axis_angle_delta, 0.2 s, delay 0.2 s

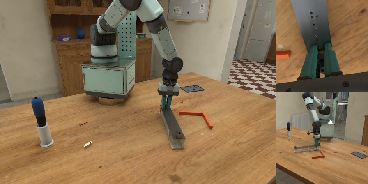R 130 348 62, -2 -6 -100, 30 -95 5, 14. Camera 911 387 472, -89 -21 -40, -24 97 2

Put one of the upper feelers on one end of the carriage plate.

position: -0.1 -0.1 0.0; rotation: -0.65 0.41 0.64 0.1; gripper: 2.9
